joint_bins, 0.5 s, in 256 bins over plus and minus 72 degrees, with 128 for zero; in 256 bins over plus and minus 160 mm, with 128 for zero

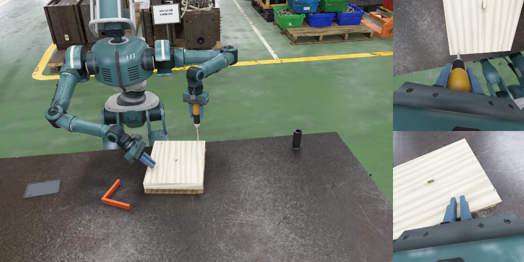R joints 64 12 -85 80 -109 40 -9, 496 136 82, 20 68 -70, 96 -28 0, 10. L joints 73 89 -69 131 -88 93 17, 311 352 205, 1 -1 -100, -42 -91 0, 36. Torso joints 379. Base. Camera 1708 289 1035, -84 4 -55, 7 100 -4

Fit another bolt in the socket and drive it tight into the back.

128 128 128 128 128 128 128 23 126 128 126 128 126 125 127 0 128 128 128 128
